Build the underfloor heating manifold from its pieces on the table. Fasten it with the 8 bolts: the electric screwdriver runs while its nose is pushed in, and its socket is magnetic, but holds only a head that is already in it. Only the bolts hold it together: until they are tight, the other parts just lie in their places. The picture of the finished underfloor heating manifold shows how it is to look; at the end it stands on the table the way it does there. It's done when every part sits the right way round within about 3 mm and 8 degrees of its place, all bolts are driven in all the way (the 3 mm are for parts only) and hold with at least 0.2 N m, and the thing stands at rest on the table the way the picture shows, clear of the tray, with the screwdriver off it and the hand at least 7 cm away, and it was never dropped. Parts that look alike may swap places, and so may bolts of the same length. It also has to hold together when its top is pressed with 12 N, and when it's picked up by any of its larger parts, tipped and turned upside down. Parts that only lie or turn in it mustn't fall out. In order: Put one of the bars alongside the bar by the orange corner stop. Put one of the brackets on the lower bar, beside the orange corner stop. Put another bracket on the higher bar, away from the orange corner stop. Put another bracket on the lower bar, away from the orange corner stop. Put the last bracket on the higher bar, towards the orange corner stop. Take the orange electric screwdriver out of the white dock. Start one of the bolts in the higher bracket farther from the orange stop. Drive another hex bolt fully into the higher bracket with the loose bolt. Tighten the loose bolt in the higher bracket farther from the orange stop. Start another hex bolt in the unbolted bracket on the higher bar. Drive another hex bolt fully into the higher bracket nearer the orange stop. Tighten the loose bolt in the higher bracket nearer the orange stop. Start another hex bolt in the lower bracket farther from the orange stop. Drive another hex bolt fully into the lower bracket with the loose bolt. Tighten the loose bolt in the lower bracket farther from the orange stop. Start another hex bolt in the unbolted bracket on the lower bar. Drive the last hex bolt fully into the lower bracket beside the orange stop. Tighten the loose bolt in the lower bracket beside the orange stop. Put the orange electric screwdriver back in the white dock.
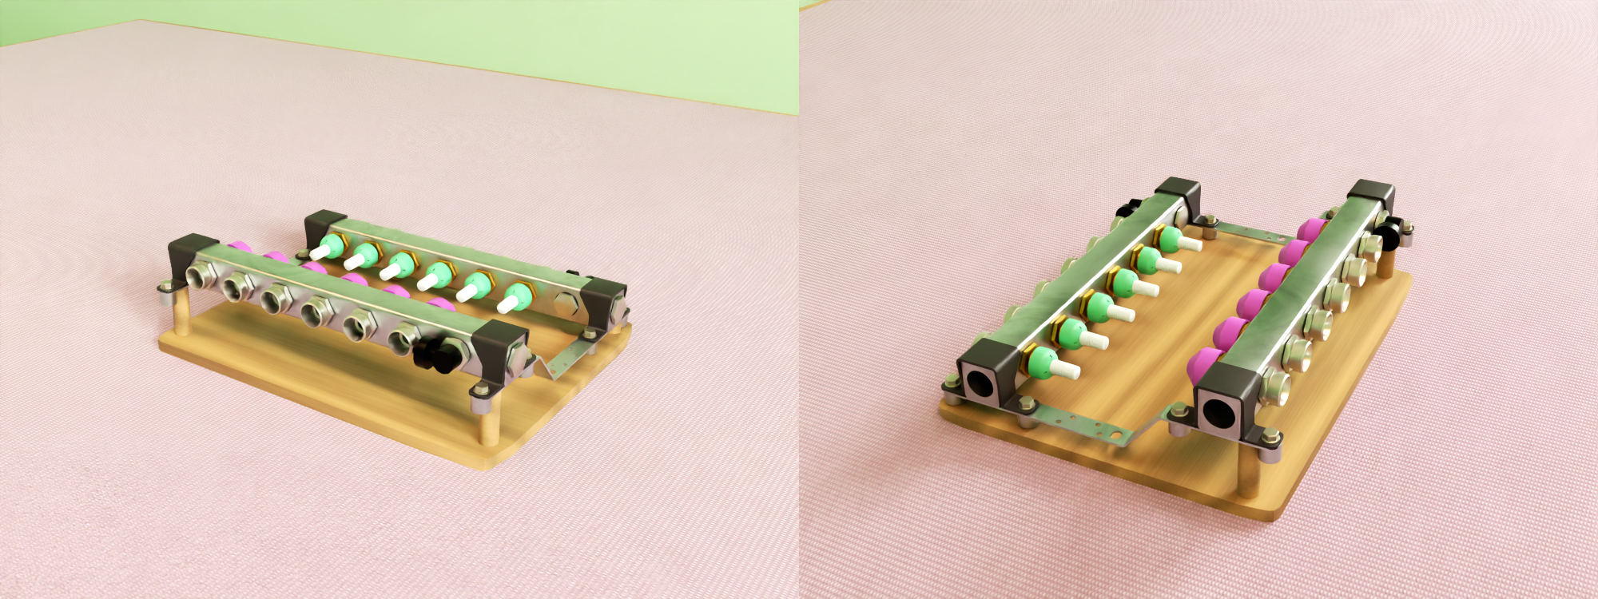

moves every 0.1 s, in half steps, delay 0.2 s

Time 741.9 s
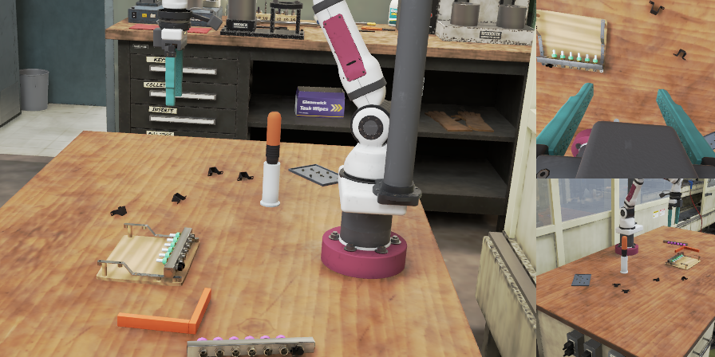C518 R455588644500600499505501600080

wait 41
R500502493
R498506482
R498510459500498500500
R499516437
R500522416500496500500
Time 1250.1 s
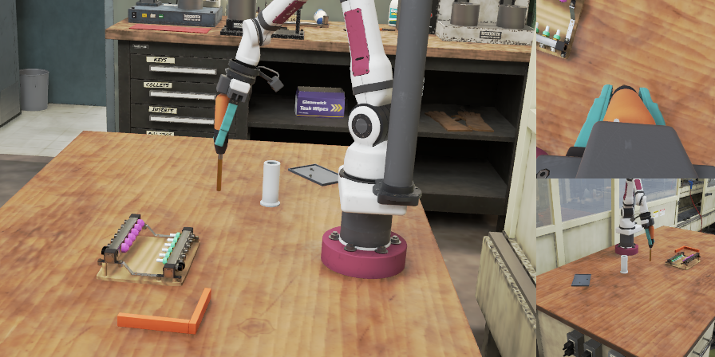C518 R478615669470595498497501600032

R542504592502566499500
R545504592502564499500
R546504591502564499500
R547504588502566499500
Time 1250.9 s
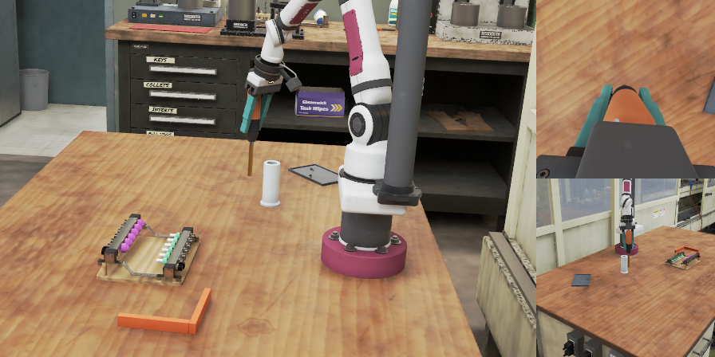C518 R497617705480596522578502563032

R567510579503566498500
R568512576502566496500
R571514574501566497500
R574516572502564499500
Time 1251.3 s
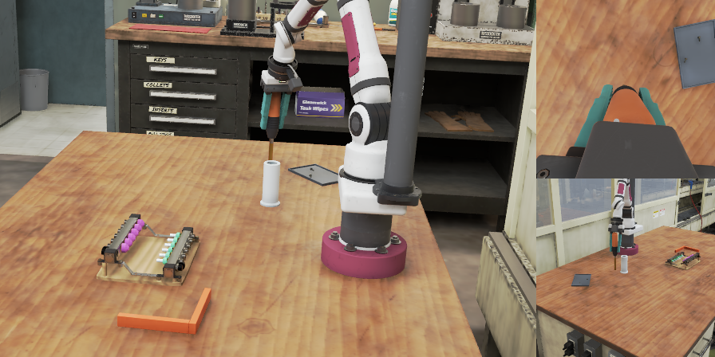C518 R510619721493596528598501521032

R578516570502564499500
R580518566502566499500
R576518559503562498500
R569518552503554498500
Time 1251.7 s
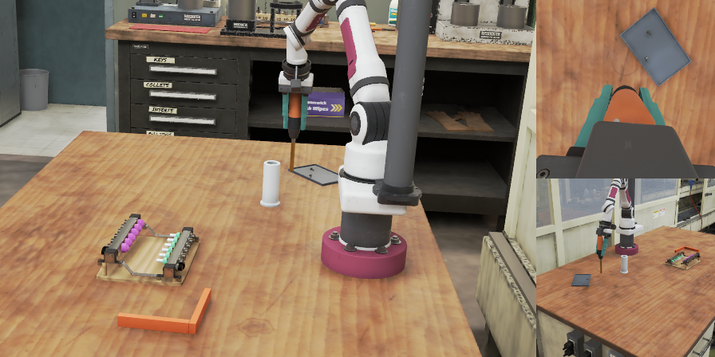C518 R526623735506596527597501475032

R553514540502540499500
R536508527502526499500
R518502515502514499500
hold
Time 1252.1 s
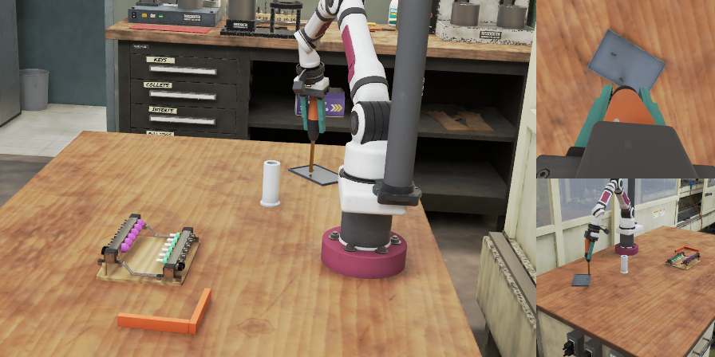C518 R537626744515596525585500448032

hold
R500500500
hold
hold
hold
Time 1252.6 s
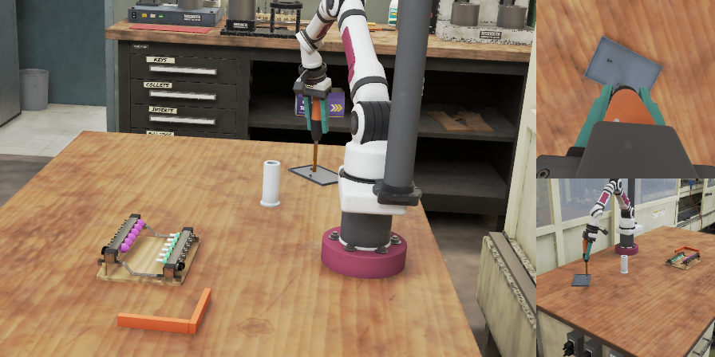C518 R538626744516596525584500446032

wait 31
R498498501
R497500502
R493502504
R491506508
R489510509
